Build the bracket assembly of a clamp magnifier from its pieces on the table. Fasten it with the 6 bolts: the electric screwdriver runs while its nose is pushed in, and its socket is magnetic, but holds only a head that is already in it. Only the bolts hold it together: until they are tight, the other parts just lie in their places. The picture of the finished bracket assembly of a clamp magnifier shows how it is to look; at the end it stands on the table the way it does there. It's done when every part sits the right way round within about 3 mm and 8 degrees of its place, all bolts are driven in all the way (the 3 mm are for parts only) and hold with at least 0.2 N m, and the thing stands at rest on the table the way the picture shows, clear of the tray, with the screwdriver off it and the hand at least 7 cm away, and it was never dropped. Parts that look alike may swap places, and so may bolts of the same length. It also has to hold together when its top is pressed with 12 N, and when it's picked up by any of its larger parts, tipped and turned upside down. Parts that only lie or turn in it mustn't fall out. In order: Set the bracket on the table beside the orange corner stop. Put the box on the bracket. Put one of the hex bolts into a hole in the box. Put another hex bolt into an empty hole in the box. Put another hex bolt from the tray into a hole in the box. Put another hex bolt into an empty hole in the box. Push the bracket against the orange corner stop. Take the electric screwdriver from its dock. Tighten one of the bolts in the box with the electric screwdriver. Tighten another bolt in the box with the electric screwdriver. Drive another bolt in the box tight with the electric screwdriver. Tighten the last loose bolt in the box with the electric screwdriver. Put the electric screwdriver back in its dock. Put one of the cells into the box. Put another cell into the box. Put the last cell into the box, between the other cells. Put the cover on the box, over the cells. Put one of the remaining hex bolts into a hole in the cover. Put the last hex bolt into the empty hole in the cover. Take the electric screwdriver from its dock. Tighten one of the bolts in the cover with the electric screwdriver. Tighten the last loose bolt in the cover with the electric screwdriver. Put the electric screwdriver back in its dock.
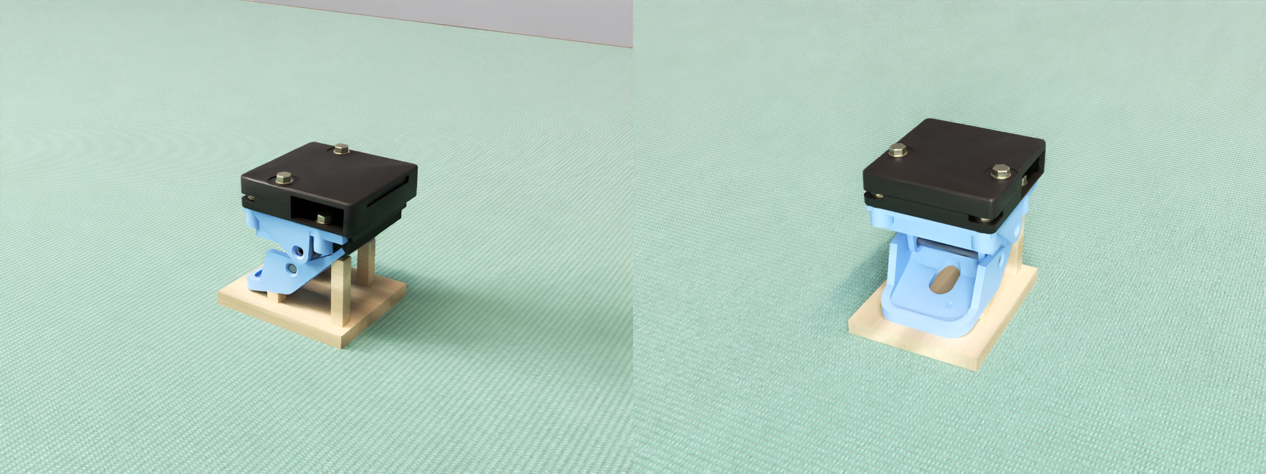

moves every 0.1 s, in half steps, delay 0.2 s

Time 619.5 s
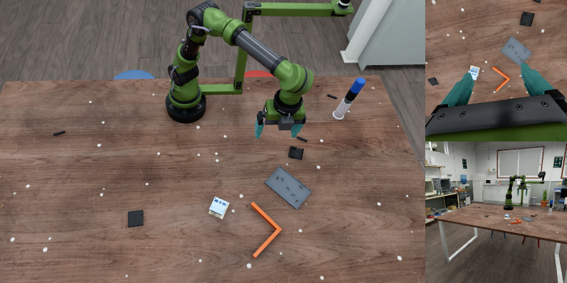C559 R545678364500600500600500505094e493626422

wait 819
R499502498500500500474
R492510493500502500500
R482522485500506500500
R470540471500512500500
R457556460500516500500
R447566454500518500500
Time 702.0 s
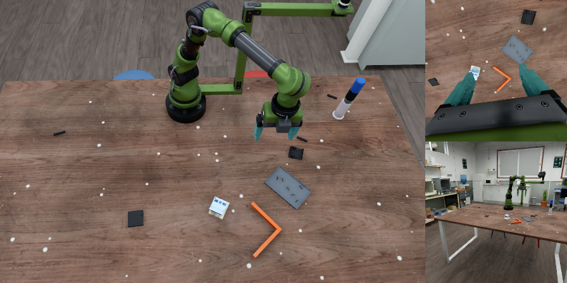C559 R544681363500600500600500503080e492626421

R443570451500520500500
R444570449500520500500
R444570449500520500500
R443572451500520500500
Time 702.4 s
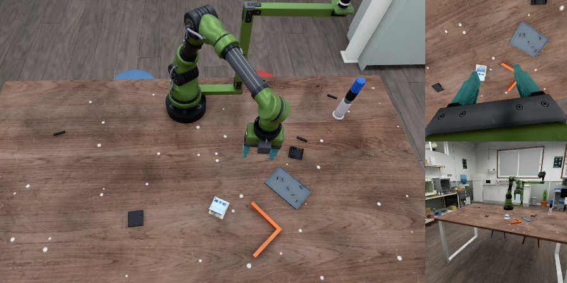C559 R533695353500600500599500489068e491627418

R444572453498520501500
R443570451498520501500
R443570451500520500500
R447566454499518498500
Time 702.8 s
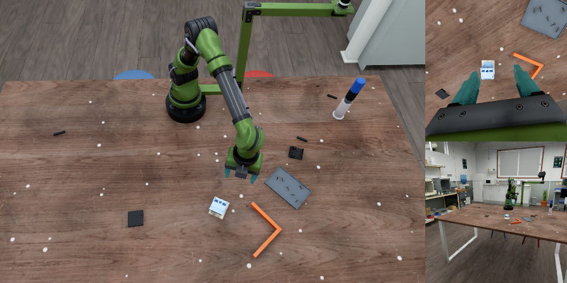C559 R521710342500600500597500474068e491630410

R454556459497514499500
R467540473498510501500
R482524485500506500500
R492510493500504500500
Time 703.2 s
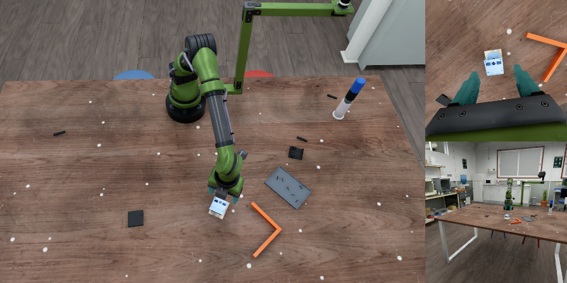C559 R509724333500600500592500462068e491635401

hold
hold
hold
hold
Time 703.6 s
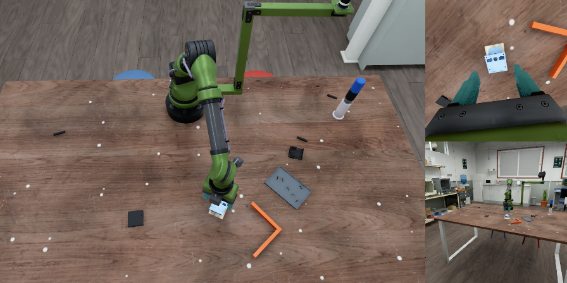C559 R507728330500600500591500459068e491637399

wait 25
R500502500
R500508500
R501518502
R501534502
R501546502
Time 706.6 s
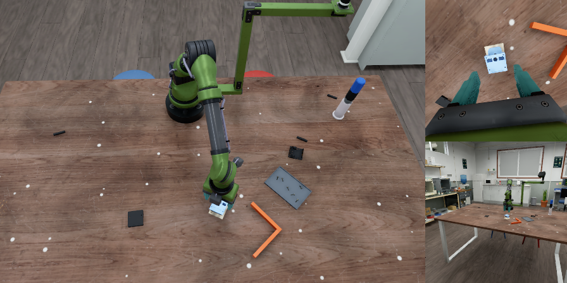C559 R507728331500600500591500459068e491637399

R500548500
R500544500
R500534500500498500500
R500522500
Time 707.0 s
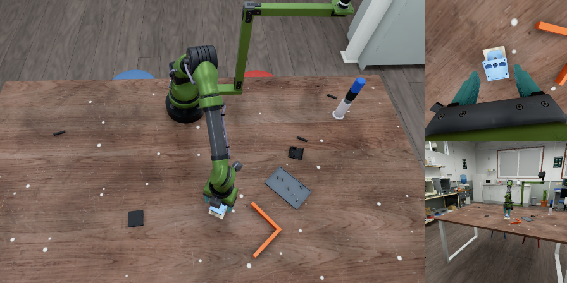C559 R507737331500600500591500459068e492639396

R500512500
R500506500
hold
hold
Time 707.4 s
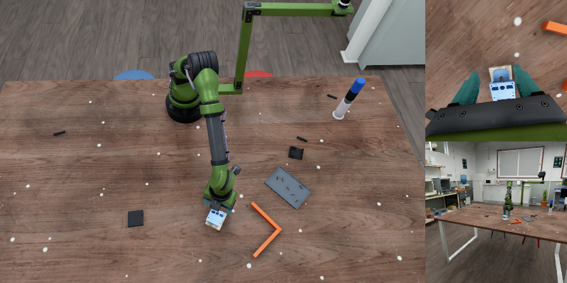C559 R507742331500600500591500459068e492641394

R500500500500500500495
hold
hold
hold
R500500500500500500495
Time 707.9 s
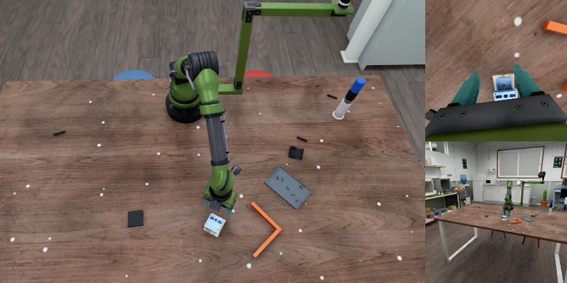C559 R507743331500600500591500459065e493642394

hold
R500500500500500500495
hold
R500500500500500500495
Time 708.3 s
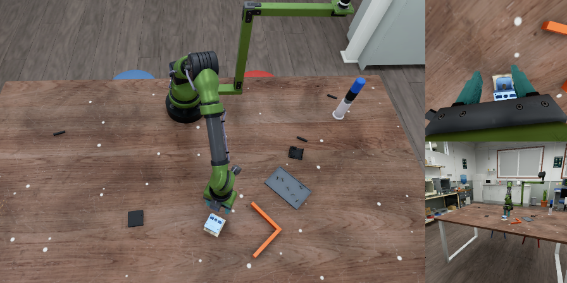C559 R507743331500600500591500459053e493642394

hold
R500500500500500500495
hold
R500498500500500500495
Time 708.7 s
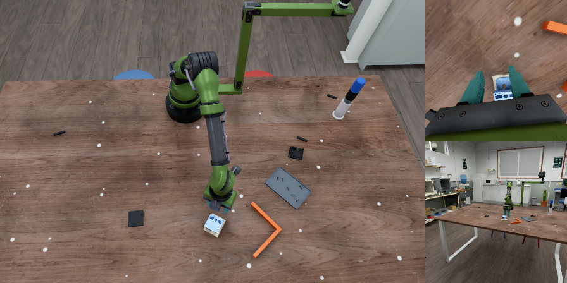C559 R507743331500600500591500459043e493642394

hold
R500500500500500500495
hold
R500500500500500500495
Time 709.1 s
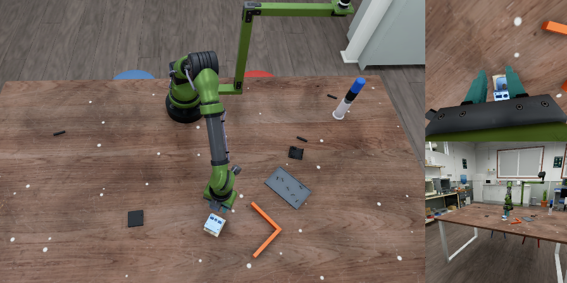C559 R507743331500600500591500459033e492641394

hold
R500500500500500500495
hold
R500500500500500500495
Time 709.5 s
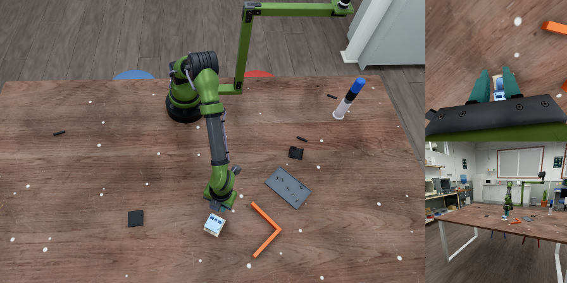C559 R507743331500600500591500459023e492641394

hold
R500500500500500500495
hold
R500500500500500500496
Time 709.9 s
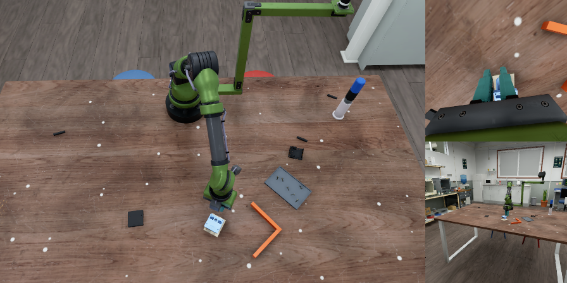C559 R507743331500600500591500459013e492641394

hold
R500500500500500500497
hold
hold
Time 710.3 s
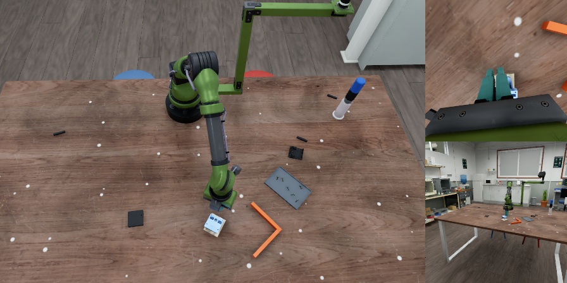C559 R507743331500600500591500459000e493641394

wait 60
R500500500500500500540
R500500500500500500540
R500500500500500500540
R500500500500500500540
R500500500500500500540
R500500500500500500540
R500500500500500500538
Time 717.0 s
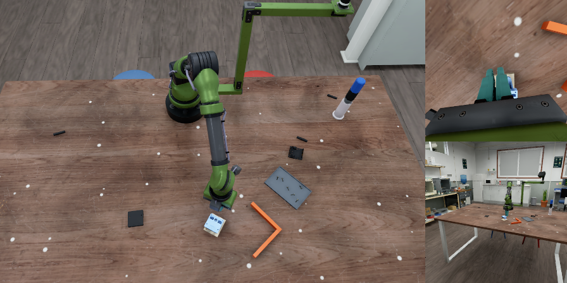C559 R507743331500600500591500459015e493642394

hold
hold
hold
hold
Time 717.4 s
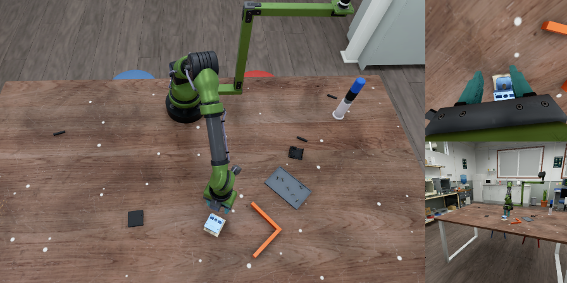C559 R507743331500600500591500459060e492642394

R500496500
R498488497
R497470486500502500500
R492456470500504500500
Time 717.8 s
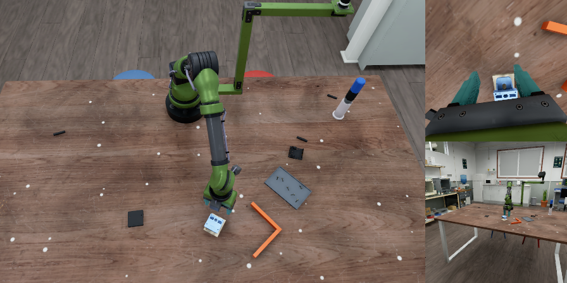C559 R507742331500600500591500459068e492641394

R486448446500506500500
R481448433500508500500
R485460444500506500500
R489476465500504500500
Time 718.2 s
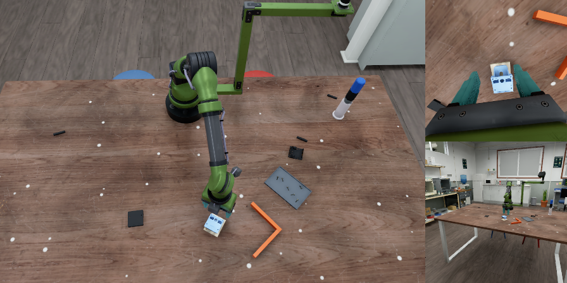C559 R505734324500600500590500457068e491642393

R496490484
hold
R502500499
hold
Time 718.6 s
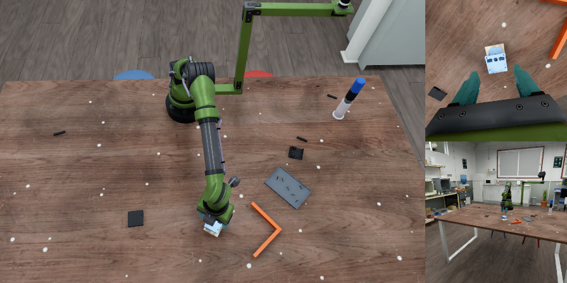C559 R503728316500600500589500454068e490646388

R500500500
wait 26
R500504500
R500512500
R500526500
R500540500
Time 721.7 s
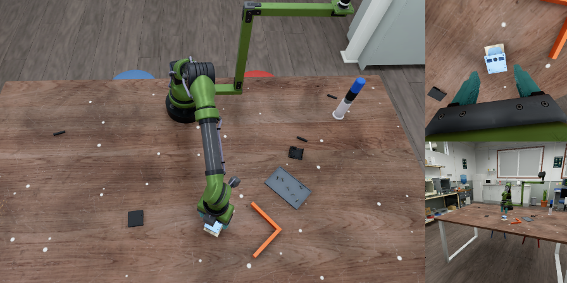C559 R503729316500600500589500454068e491646388

R501548502
R501550502
R500540500
R500528500
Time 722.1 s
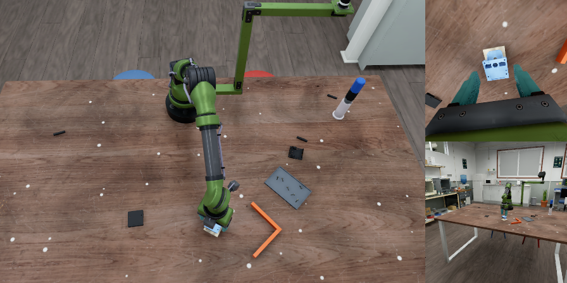C559 R503737316500600500589500454068e491648386

R500516500
R500508500
hold
hold
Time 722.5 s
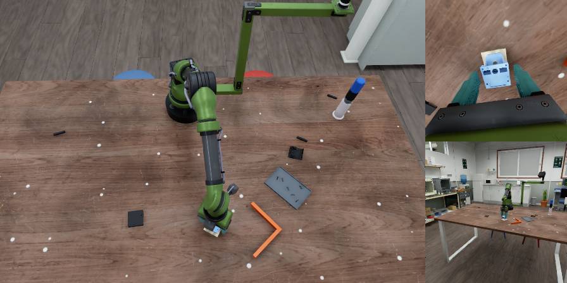C559 R503743316500600500589500454068e492651385

R500500500500500500495
hold
hold
R500500500498500501495
hold
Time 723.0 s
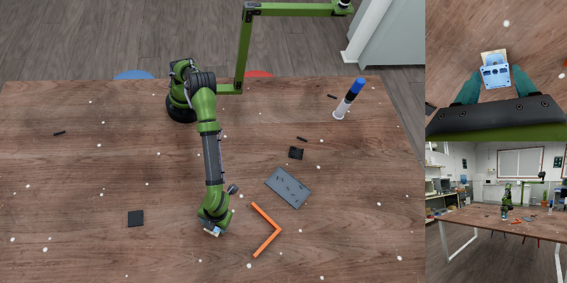C559 R503743316500600500589500454063e492651384

R500500500500500500495
hold
R500500500500500500495
hold
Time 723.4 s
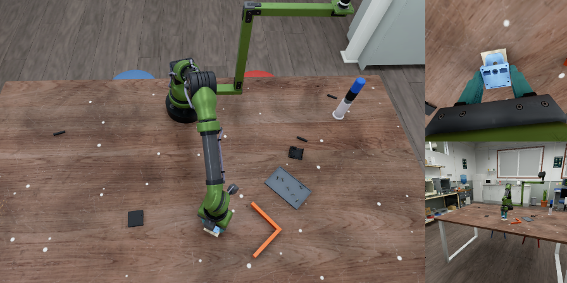C559 R503743316500600500589500454053e492651385

R500500500500500500495
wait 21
R500498500
R500496500
R500490500
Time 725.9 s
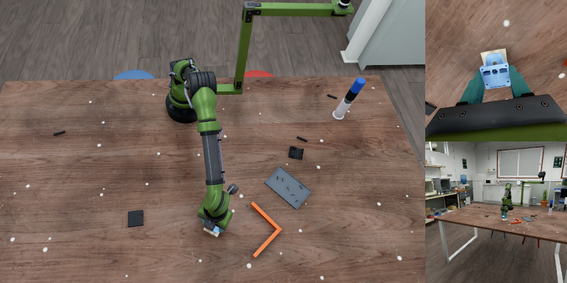C559 R503743316500600500589500454049e492651385

R500480500
R504470500500496500500
R518468499500484500500
R536474498500470500500
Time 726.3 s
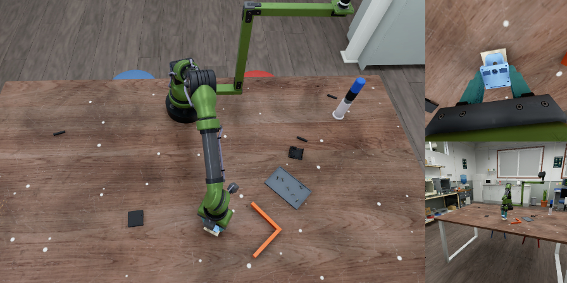C559 R503740316500600500589500454049e492650385

R557486496500452500500
R573496496500438500500
R580500496500430500500
R582500495500428500500
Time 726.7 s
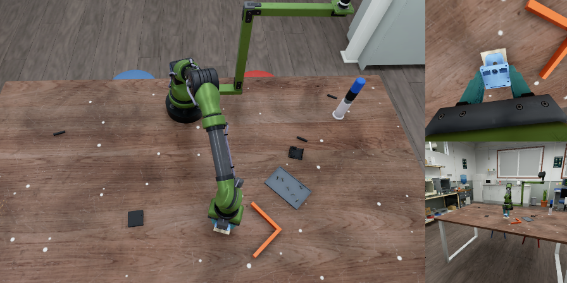C559 R513735315500600500598500481049e493649386

R582502495500430500500
R582504495500430500500
R579502495500432500500
R568500494499440498500
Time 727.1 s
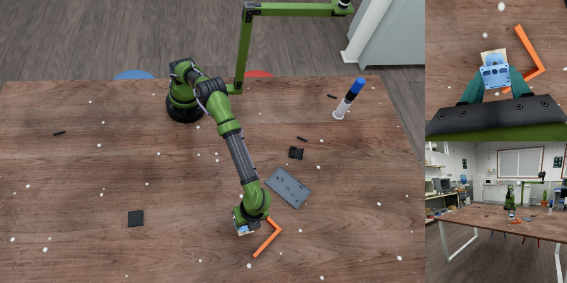C559 R530735314500600500594500534049e499656383

R548500496499458498500
R529500498500476500500
R513500499500488500500
hold
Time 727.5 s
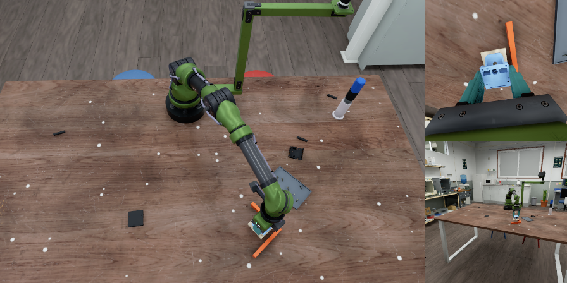C559 R543736313500600500575500567049e505665381

hold
hold
hold
hold
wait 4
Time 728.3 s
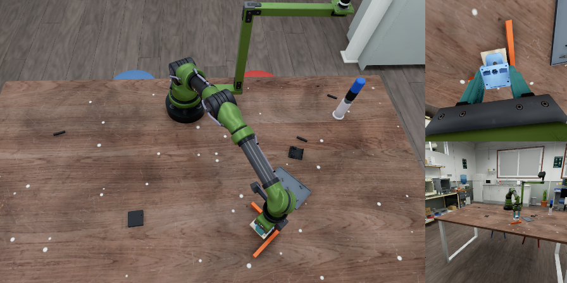C559 R544736313500600500572500569049e506666380

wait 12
R500502500
R502504499
R504510500
R505518502
R507524501
R509524500
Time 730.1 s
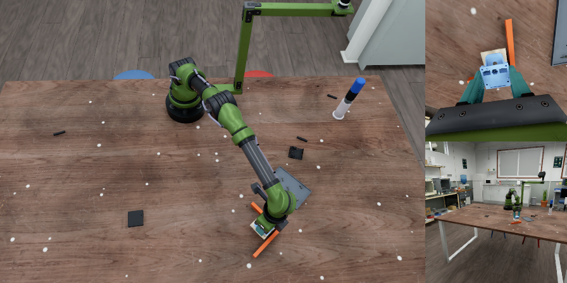C559 R545738313500600500572500569049e506667380

R509522500
R505516502
R504510500
hold
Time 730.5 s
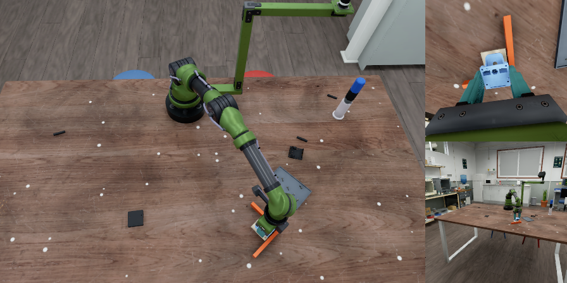C559 R546742313500600500572500569049e507669379

R503504501
hold
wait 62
R499502503
R496502505
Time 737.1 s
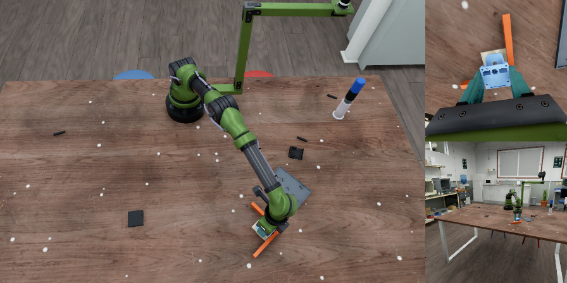C559 R547743313500600499572500569049e508670379

R484500516
R472498527
R462498539
R458498544
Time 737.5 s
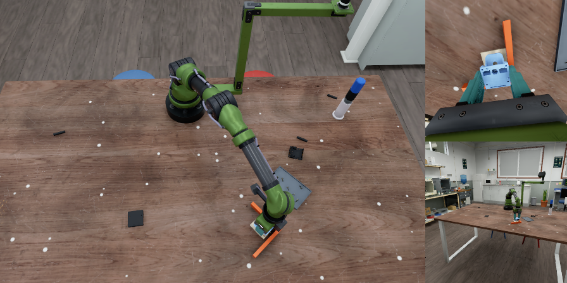C559 R544743316500600499572500569049e506667380

R464500538
R473502526
R485504515
hold
